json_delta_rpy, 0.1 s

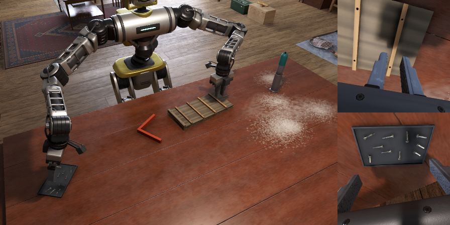R 487 -542 87, -13 -31 -94, 93 -37 0, 110. L 364 269 72, 0 1 -100, -12 99 1, 22. Base. Camera 1241 -427 880, -69 32 -65, 43 90 -1

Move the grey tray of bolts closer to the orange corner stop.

{"left": {"position": {"x": 1.8, "y": 0.8, "z": 4.4}}}
